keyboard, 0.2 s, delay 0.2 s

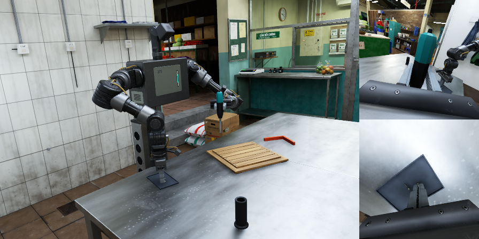R -122 573 1123, 1 100 0, 14 0 -99, 2. L 186 304 1357, -19 0 -98, -98 0 19, 32. Base. Camera 588, -2 25 97, 100 7 0

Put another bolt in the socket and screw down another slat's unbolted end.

R> d7 r22 w4 i1 l1 L> f2 s1 x31
